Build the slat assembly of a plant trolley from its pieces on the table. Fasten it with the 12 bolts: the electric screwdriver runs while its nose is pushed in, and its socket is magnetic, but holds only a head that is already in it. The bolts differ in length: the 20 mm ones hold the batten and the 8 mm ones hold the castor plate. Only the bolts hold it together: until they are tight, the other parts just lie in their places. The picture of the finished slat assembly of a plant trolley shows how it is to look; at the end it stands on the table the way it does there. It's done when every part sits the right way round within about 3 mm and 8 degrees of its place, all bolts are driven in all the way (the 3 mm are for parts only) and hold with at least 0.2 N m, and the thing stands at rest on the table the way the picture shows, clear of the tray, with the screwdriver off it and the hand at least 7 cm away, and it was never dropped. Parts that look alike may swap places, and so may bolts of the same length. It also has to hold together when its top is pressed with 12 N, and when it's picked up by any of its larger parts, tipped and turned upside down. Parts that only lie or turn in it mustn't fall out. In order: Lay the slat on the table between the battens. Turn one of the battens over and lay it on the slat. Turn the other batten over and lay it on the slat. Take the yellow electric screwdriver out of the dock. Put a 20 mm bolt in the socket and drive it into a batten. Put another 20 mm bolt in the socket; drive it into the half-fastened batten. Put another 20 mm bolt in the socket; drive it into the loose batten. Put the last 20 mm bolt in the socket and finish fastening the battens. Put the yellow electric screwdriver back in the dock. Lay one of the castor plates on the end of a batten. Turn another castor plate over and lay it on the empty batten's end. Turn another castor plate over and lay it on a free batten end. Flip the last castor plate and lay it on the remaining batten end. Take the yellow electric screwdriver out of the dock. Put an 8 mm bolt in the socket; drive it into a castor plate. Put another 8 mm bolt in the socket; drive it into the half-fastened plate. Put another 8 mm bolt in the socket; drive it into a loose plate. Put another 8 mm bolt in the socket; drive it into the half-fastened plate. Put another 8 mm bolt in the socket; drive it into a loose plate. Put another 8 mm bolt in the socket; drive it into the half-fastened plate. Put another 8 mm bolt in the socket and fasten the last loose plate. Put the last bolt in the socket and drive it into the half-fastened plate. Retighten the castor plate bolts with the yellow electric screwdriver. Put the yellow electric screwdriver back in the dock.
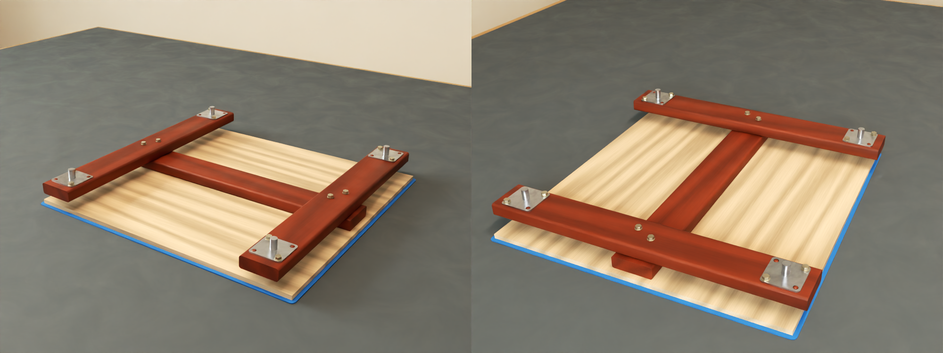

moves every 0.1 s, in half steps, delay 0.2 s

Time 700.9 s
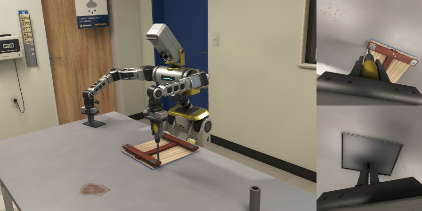C517 R371693790500600500596500471006e412617845 L488652620500600499429500570034e546596663

Re504522502
Re506522501
Re506524501
Re506524501
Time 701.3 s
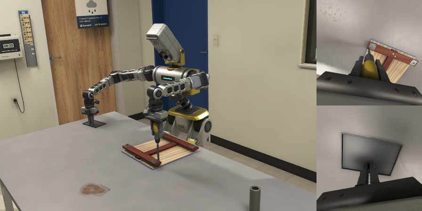C517 R371693790500600500596500470006e413622846 L488652620500600500429500570034e546595663

Re506526501
Re506526498
Re506530498
Re508532497
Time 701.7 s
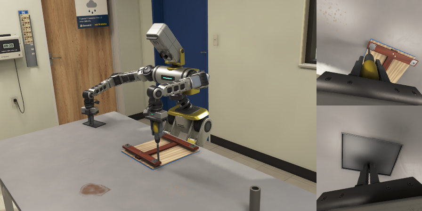C517 R371693790500600500596500471006e414627846 L488652620500600499429500570034e546595663

Re509534496
Re509530496
R501502502500506500500
R502502503500510500500e505510504 L500508497
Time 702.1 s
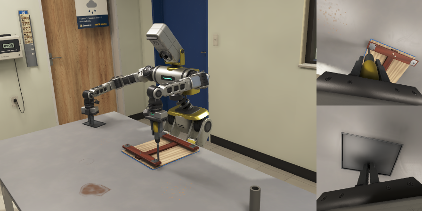C517 R371693790500600500596500471006e416634846 L488652620500600499429500570034e546595663

R506500505500514500500
R508500504500516500500
R507500507500518500500
R507498503500518500500e507512503
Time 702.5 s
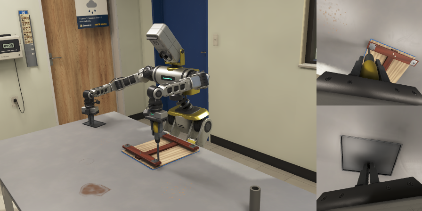C517 R371693790500600500593500464006e417636846 L488652620500600500429500570034e546595663

R506498498500516500500e519558486
R506502505500516500500e532582479
R507504512502516499500e528562484
R504502509502512499504
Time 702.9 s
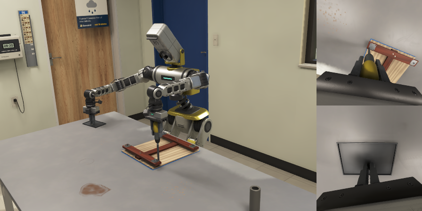C517 R373693791500600499588500453006e419641846 L488652620500600500429500570034e546595663

hold
R500502500500502500500
hold
hold
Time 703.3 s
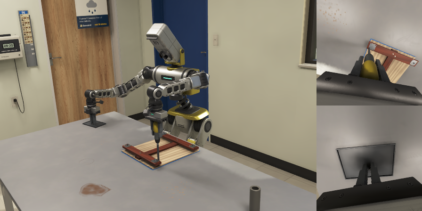C517 R374693793500600500584500446010e423649844 L488652620500600500429500570034e546595663

hold
hold
hold
R499500498500498500500
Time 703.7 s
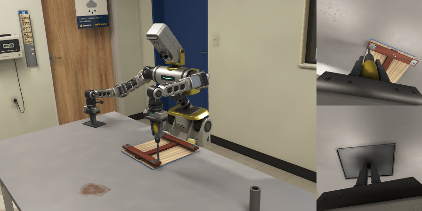C517 R374693793500600500584500445010e423649845 L488652620500600500429500570034e546595663

R498500497500494500500
R498500494500490500500
R497500492500486500500
R496500491500484500500
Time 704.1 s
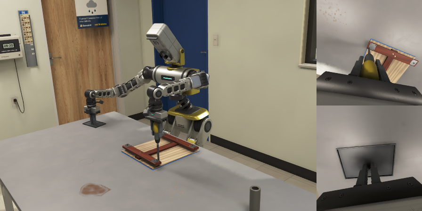C517 R374693793500600500585500447010e423648844 L488652620500600500429500570034e546595663

R495500489500482500500
R493500488500480500500
R493498488500480500500
R497498490500484500500
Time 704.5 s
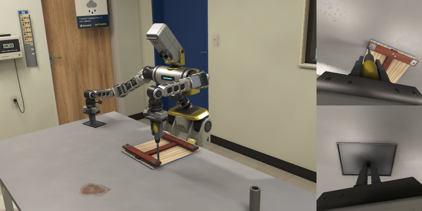C517 R373693791500600500590500457010e422648843 L488652620500600500429500570034e546595663

R498498494500488500500
R499502496500490500500
hold
R499502498
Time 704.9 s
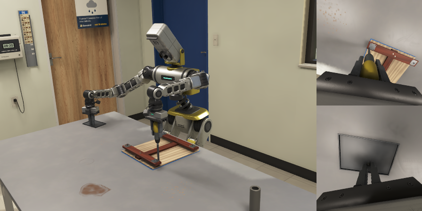C517 R372693789500600500595500468010e421648841 L488652620500600500429500570034e546595663

R499502498
R499504498
hold
hold
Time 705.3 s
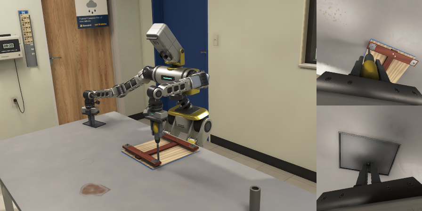C517 R372693789500600500596500471010e421648841 L488652620500600500429500570034e546595663

hold
hold
hold
hold
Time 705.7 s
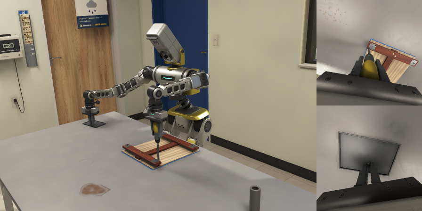C517 R372693789500600500596500471010e421648841 L488652620500600500429500570034e546595663

hold
hold
hold
R499502498
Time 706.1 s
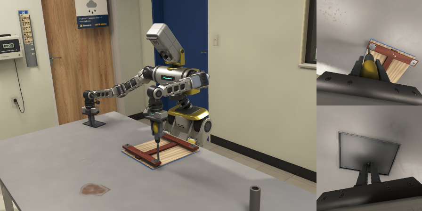C517 R372693789500600500596500471010e421648841 L488652620500600500429500570034e546595663

R500498500 L500508497
R500498497500498500500
R500498497500494500500 L502510499
R499498496500490500500
